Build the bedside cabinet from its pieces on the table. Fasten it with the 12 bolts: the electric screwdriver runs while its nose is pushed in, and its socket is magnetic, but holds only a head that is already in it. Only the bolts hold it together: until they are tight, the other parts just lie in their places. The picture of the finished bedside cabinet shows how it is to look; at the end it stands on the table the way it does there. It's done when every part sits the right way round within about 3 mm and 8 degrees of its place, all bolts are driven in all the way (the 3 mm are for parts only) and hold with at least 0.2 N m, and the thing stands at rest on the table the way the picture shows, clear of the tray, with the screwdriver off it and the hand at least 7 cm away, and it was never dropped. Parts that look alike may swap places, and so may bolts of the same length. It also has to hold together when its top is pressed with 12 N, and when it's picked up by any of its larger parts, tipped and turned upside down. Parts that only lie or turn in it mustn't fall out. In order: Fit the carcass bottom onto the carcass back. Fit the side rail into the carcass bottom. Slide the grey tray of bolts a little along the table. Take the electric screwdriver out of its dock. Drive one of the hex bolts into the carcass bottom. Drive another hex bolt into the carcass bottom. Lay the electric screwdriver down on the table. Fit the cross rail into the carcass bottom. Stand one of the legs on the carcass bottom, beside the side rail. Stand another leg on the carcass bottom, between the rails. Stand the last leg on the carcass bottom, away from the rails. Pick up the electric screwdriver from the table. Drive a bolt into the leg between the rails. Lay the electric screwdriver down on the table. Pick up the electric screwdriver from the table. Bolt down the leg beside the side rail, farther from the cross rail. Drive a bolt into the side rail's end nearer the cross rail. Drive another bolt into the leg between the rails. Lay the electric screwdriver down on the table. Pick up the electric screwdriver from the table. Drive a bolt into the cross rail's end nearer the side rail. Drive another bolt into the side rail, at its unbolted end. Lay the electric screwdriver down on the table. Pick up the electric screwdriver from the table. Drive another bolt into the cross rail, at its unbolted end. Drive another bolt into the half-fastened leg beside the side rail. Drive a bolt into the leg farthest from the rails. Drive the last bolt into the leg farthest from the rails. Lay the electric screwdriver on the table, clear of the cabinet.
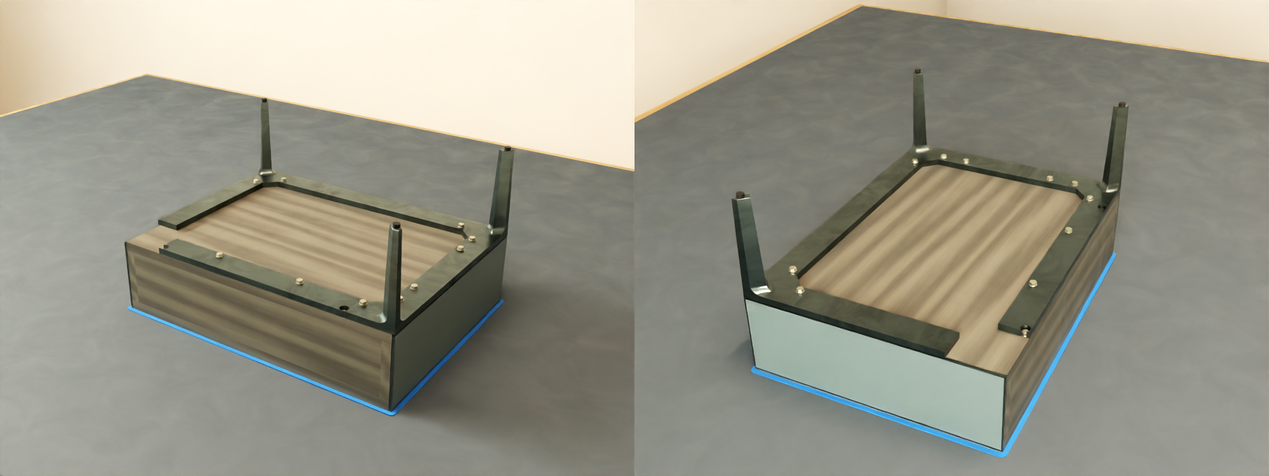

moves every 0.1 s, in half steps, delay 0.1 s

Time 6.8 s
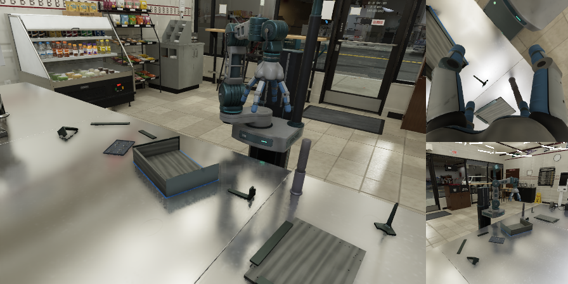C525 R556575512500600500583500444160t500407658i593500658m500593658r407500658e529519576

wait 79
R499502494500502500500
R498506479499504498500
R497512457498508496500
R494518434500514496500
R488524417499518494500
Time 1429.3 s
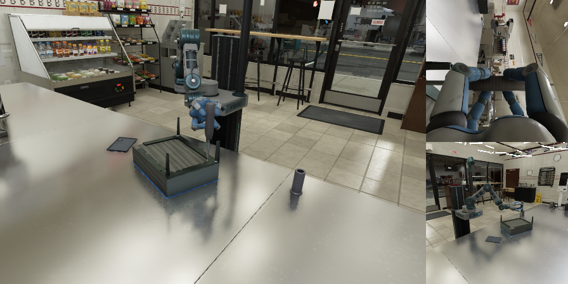C525 R503587489526499403433428482043t500468656i531500655m500530656r470500655e475528590

R503506501t501517493i466504480m508466481r527504486
R500506500t501517493i466504480m508466481r527504486
R498506501t501517493i466504480m508466481r527504486
R500506500t501517493i466504480m508466481r527504486
R500506500t501517493i466504480m508466481r527504486
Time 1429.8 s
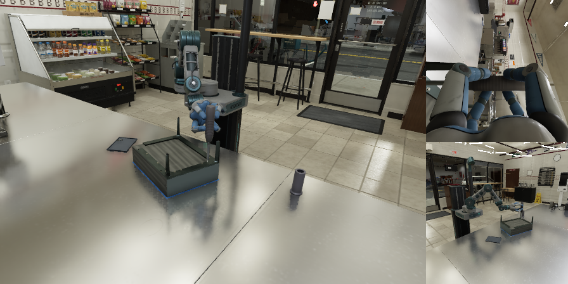C525 R503589489526499403433428482043t500468656i531500655m500530656r470500655e476529589

R500506500t501517493i466504480m508466481r527504486
R501504502t501517493i466504480m508466481r527504486
R501506502t501517493i466504480m508466481r527504486
Rt501517493i466504480m508466481r527504486
R500498500t501517493i465504480m508466481r527504486
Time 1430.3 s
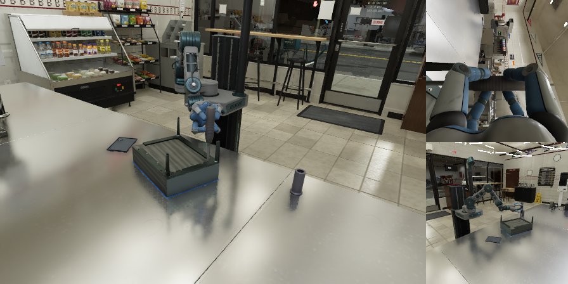C525 R503590489526499403433428483043t500468655i531500655m500530656r470500655e476530589

Rt501517493i465504480m508466481r527504486
Rt501517493i466504480m508466481r527504486
Rt501517493i466504480m508466481r527504486
Rt501517493i466504480m508466481r527504486
Rt501517493i466504480m508466481r527504486
R500500500t501517493i466504480m508466481r527504486
R500504500499500498500t501517493i466504480m508466481r527504486
R500506500t501517493i466504480m508466481r527504486
R500508500t501516493i465504480m508466481r527504486
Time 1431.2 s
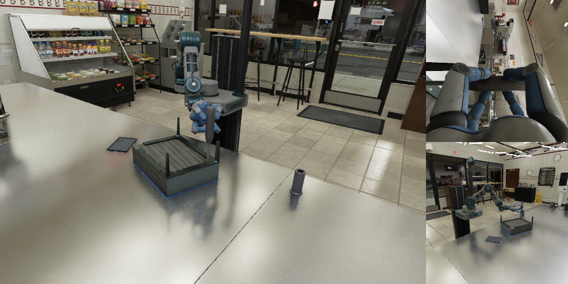C525 R503590489526499403432428483043t500468655i531500656m500530656r470500655e476530589

R500508500t501516493i465504480m508466481r527504486
R500508500t501516493i465504480m508466481r527504486
R500510500t501516493i466504480m508466481r527504486
Rt501516493i466504480m508466481r527504486
Rt501516493i465504480m508466481r527504486
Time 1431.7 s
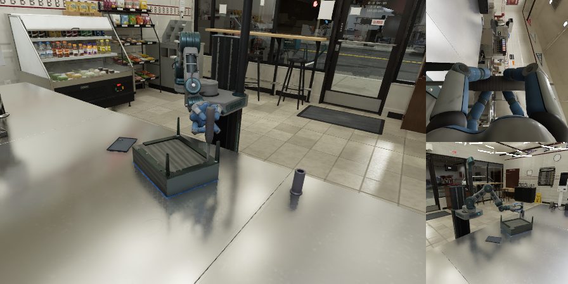C525 R503590489526498403432428483043t500468655i531500656m500530656r470500655e476531588

Rt501516494i465504480m508466481r527504486
Rt501516494i465504480m508466481r527504486
R500510500t501516494i465504480m508466481r527504486
Rt501516493i465504480m508466481r527504486
Rt501516493i465504480m508466481r527504486
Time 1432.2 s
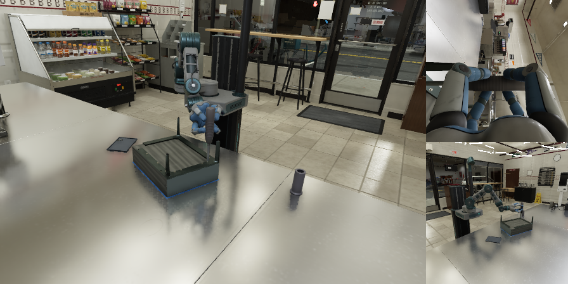C525 R503591489526498403432428483043t500468655i531500656m500530656r470500655e476531588

Rt501516494i465504480m508466481r527504486
R501510502t501516494i465504480m508466481r527504486
Rt501516494i465504480m508466481r527504486
Rt501516493i465504480m508466481r527504486
R502510499t501516493i465504480m508466481r527504486
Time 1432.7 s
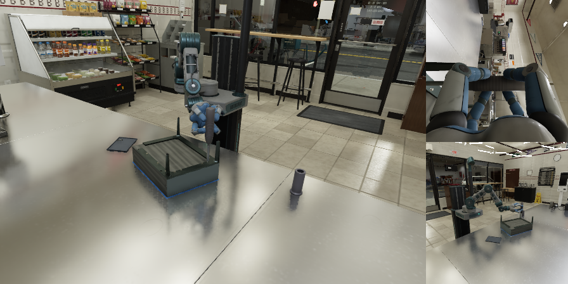C525 R503591489526498403432428483043t500468655i531500656m500530656r470500655e476531588

Rt501516494i465504480m508466481r527504486
Rt501516494i465504480m508466481r527504486
Rt501516494i465504480m508466481r527504486
R500510500t501516494i465504480m508466481r527504486
Rt501516494i465504480m508466481r527504486
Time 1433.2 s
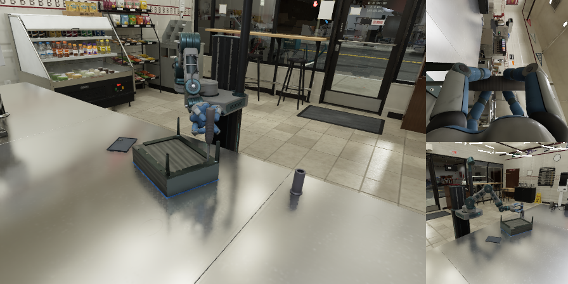C525 R503591489526498403432428483043t500468655i531500656m500530656r470500655e476531588

Rt501516494i465504480m508466481r527504486
Rt501516494i465504480m508466481r527504486
R500510500t501516494i465504480m508466481r527504486
Rt501516494i465504480m508466481r527504486
Rt501516494i465504480m508466481r527504486
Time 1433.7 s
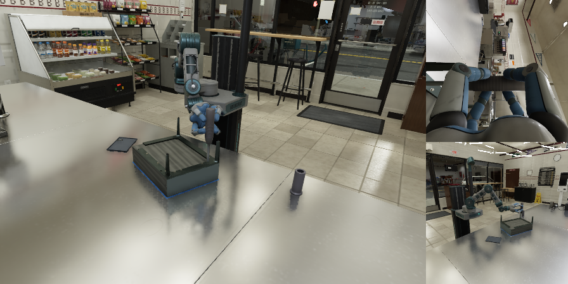C525 R503591489526498403432428483043t500468655i531500656m500530656r470500655e476531588

R503510501t501516494i465504480m508466481r527504486
Rt501516494i465504480m508466481r527504486
Rt501516494i465504480m508466481r527504486
R500510500t501516494i465504480m508466481r527504486
Rt501516494i465504480m508466481r527504486
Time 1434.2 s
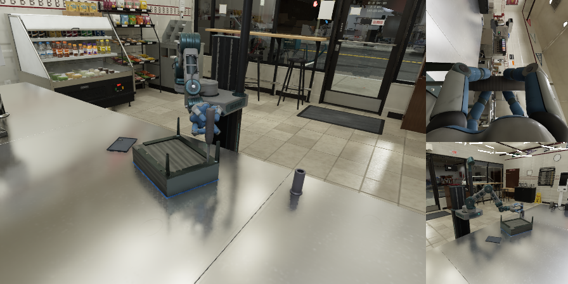C525 R503592489526498403432428483043t500468655i531500656m500530656r470500655e476532588

Rt501516494i465504480m508466481r527504486
Rt501516494i465504480m508466481r527504486
R500510500t501516494i465504480m508466481r527504486
Rt501516494i465504480m508466481r527504486
Rt501516494i465504480m508466481r527504486
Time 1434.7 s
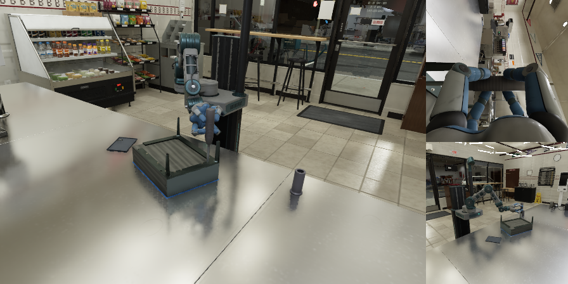C525 R503592489526498403432428483043t500468655i531500656m500530656r470500655e476532588

R503512501t501516494i465504480m508466481r527504486
Rt501516494i465504480m508466481r527504486
R500510500t501516494i465504480m508466481r527504486
R500510500t501516494i465504480m508466481r527504486
Rt501516494i465504480m508466481r527504486
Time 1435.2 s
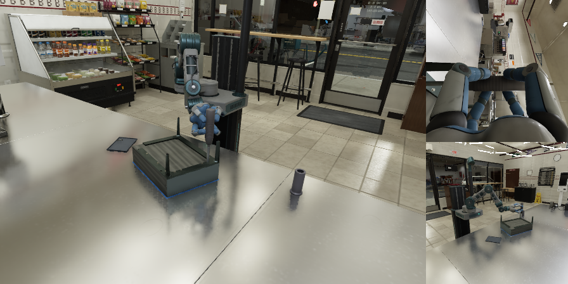C525 R503592489526498403432428483043t500468655i531500656m500530656r470500655e476532588

Rt501516494i465504480m508466481r527504486
Rt501516494i465504480m508466481r527504486
R500512500t501516494i465504480m508466481r527504486
Rt501516494i465504480m508466481r527504486
Rt501516494i465504480m508466481r527504486
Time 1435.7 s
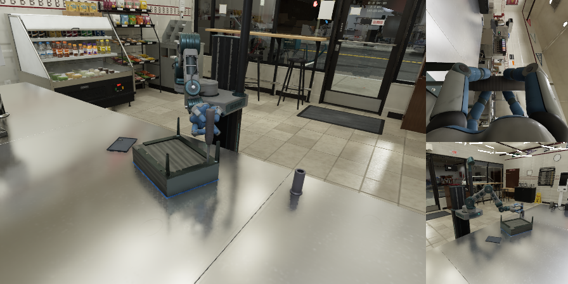C525 R503592489526498403432428483043t500468655i531500656m500530656r470500655e476532587

Rt501516494i465504480m508466481r527504486
Rt501516494i465504480m508466481r527504486
Rt501516494i466504480m508466480r528504485
R501512502t501516494i466504481m508466481r527504486
Rt501516494i465504481m508466481r527504486
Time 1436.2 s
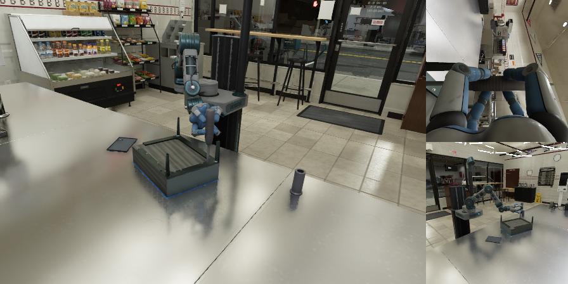C525 R503592489526498404432428483043t500468655i531500655m500531656r470500655e476532588

Rt501516494i465504481m508466481r527504486
Rt501516494i465504480m508466481r527504486
Rt501516494i465504480m508466481r527504486
Rt501516494i465504480m508466481r527504486
Rt501516494i465504480m508466481r527504486
Rt501516494i465504480m508466481r527504486
Rt501516494i465504480m508466481r527504486
Rt501516494i465504480m508466481r527504486
Rt501516494i465504480m508466481r527504486
Rt501516494i465504480m508466481r527504486
Rt501516494i465504480m508466481r527504486
Rt501516494i465504480m508466481r527504486
Rt501516494i465504480m508466481r527504486
Rt501516494i465504480m508466481r527504486
Rt501516494i465504480m508466481r527504486
Rt501516494i465504480m508466481r527504486
Rt501516494i465504480m508466481r527504486
Rt501516494i465504480m508466481r527504486
Rt501516494i465504480m508466481r527504486
Rt501516494i465504480m508466480r527504486
Rt501516494i465504480m508466480r527504486
Rt501516494i465504480m508466481r527504486
Rt501516494i465504480m508466481r527504486
Rt501516494i465504480m508466481r527504486
Rt501516494i465504480m508466481r527504486
Rt501516494i465504480m508466481r527504486
Rt501516494i465504480m508466481r527504486
Rt501516494i465504480m508466481r527504486
Rt501516494i465504480m508466481r527504486
Rt501516494i465504480m508466481r527504486
Rt501516494i465504480m508466481r527504486
Rt501516494i465504480m508466481r527504486
R502508499t501516494i465504480m508466481r527504486
R502506499t501516494i465504480m508466481r527504486
R501502502t501516494i465504480m508466480r527504486
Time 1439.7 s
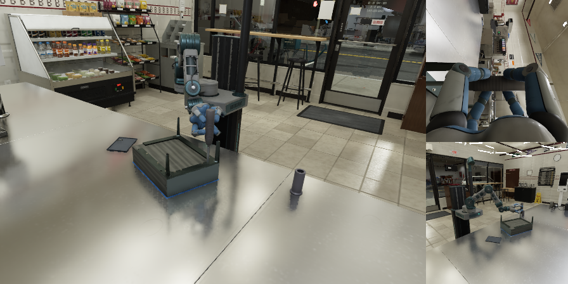C525 R503592489526498403432428483043t500468655i531500656m500531656r470500655e476532587

R501498502t501516494i465504480m508466481r527504486
R500492500t501516494i465504480m508466481r527504486
R502486499t501516494i465504480m508466481r527504486
R500480500t501516494i465504480m508466481r527504486
R500474500t501516494i465504480m508466481r527504486
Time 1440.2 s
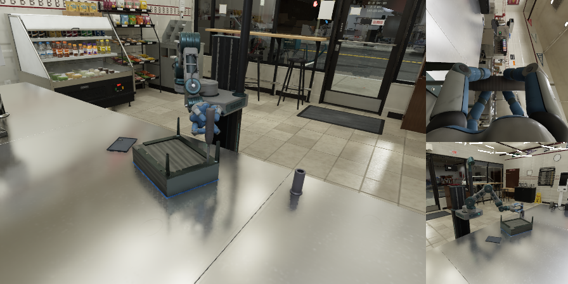C525 R503591489526499403432428482043t500468656i531500656m500530656r470500655e476530589

R497472499t501516494i465504480m508466481r527504486
R500466500t501516494i465504480m508466481r527504486
R499452503t501516494i465504480m508466481r527504486
R500442504t501516494i465504480m508466481r527504486
R500438504t501516494i465504480m508466481r527504486
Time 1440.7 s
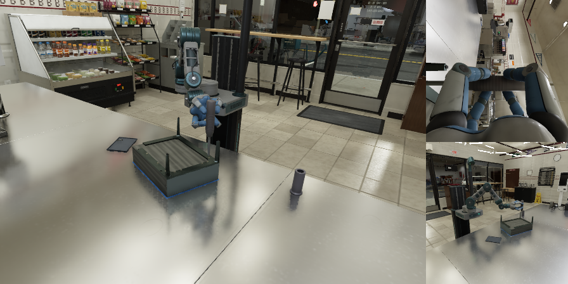C525 R503582489526499403432429482043t500468656i531500656m500530656r470500655e475525593

R504442503t501516494i465504480m508466481r527504486
R503456501t501516494i465504480m508466481r527504486
R502470499t501516494i465504480m508466481r527504486
R499484498t501516494i465504480m508466481r527504486
Rt501516494i465504480m508466481r527504486
